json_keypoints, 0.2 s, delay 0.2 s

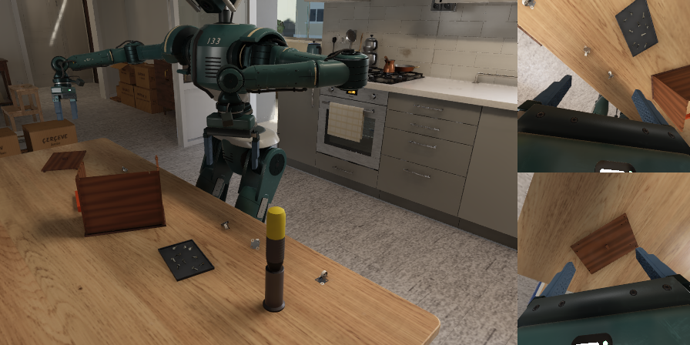R 412 -570 186, 8 19 -98, 68 70 20, 110. L 316 381 230, -1 0 -100, 54 -84 0, 110. Base. Camera 895 1104 577, -63 -68 -38, -73 68 1
{"right": {"points": [401.8, -592.9, 303.7, 367.5, -615.3, 173.6, 456.3, -523.9, 199.4]}, "left": {"points": [316.7, 381.5, 350.3, 351.3, 326.7, 230.2, 281.0, 436.1, 230.4]}, "base": [0.0, 0.0, 0.000]}

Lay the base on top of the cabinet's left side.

{"right": {"points": [434.4, -578.7, 273.2, 395.0, -616.0, 148.0, 479.3, -517.7, 159.7]}, "left": {"points": [316.4, 381.4, 349.9, 350.9, 326.5, 229.8, 280.6, 435.9, 230.1]}, "base": [0.0, 0.1, 0.000]}
